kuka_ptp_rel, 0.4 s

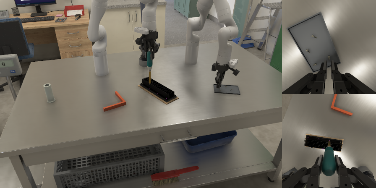R joints 43 17 5 99 -1 63 -94, 379 -66 242, 2 1 -100, -83 -56 -2, 31. L joints 6 36 10 113 -11 31 -33, 471 337 47, 0 0 -100, 71 -71 0, 10. Camera 1579 -364 778, -82 17 -54, 21 98 -2

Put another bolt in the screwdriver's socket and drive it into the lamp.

R: PTP_REL {A1 -0.11, A2 1.29, A3 -0.09, A4 2.49, A5 -0.13, A6 -3.78, A7 0.13}
R: GRIP(0.0)
L: PTP_REL {A1 -0.21, A2 2.02, A3 -0.32, A4 0.56, A5 -1.11, A6 -2.59, A7 -0.49}
